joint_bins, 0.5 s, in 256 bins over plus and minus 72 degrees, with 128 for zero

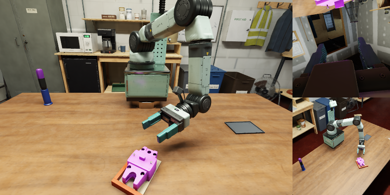R joints -29 65 0 106 -92 78 -10, 499 -6 903, 52 -83 -20, 85 53 0, 69. Camera 877 -56 1187, -91 6 -41, 5 100 3

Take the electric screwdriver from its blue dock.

147 107 133 143 153 121 123 254
